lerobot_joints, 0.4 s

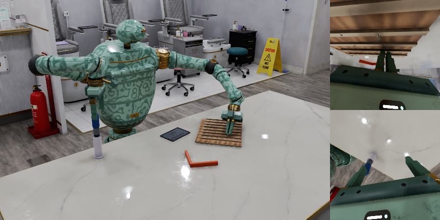R joints 148 64 -122 106 -108 116 -51, 464 -361 282, 0 0 -100, 76 -65 0, 110. L joints 88 59 -100 76 143 -48 117, 605 320 35, 34 -58 -74, 90 42 9, 6. Torso joints 239. Base. Camera 1684 -902 816, -75 55 -38, 59 80 0
{"right_j1.pos": 147.7, "right_j2.pos": 63.9, "right_j3.pos": -122.4, "right_j4.pos": 105.7, "right_j5.pos": -108.1, "right_j6.pos": 115.5, "right_j7.pos": -51.4, "right_grip.pos": 100, "left_j1.pos": 87.6, "left_j2.pos": 59.0, "left_j3.pos": -99.5, "left_j4.pos": 75.9, "left_j5.pos": 142.8, "left_j6.pos": -47.9, "left_j7.pos": 116.8, "left_grip.pos": 6, "t1.pos": 238.5, "forward.pos": 0.0, "left.pos": 0.0, "turn_left.pos": 0.0}

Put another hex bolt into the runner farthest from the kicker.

{"right_j1.pos": 147.8, "right_j2.pos": 63.9, "right_j3.pos": -122.4, "right_j4.pos": 105.9, "right_j5.pos": -108.2, "right_j6.pos": 115.5, "right_j7.pos": -51.4, "right_grip.pos": 100, "left_j1.pos": 87.4, "left_j2.pos": 58.8, "left_j3.pos": -99.6, "left_j4.pos": 75.7, "left_j5.pos": 142.7, "left_j6.pos": -47.8, "left_j7.pos": 116.8, "left_grip.pos": 0, "t1.pos": 238.4, "forward.pos": 0.0, "left.pos": 0.0, "turn_left.pos": 0.0}
